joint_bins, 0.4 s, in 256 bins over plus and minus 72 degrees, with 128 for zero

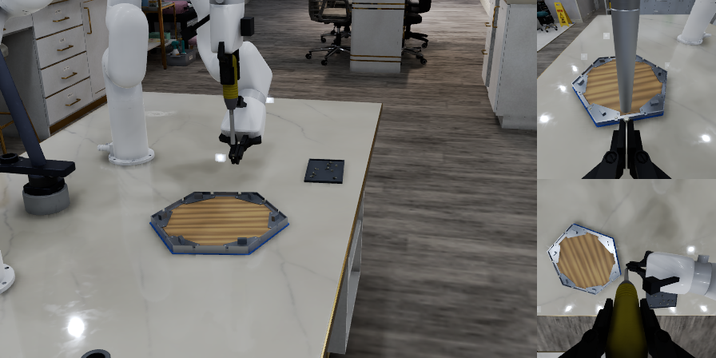R joints 75 29 -30 71 14 84 -133, 409 160 298, 0 0 -100, 0 100 0, 34. L joints -34 9 28 146 68 61 -150, 409 186 93, 0 -86 -52, -100 0 0, 2. Camera 814 -1153 620, -22 89 -39, 97 23 -2

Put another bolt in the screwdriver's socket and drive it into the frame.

128 128 129 132 128 124 128 1 128 128 128 128 128 128 128 0
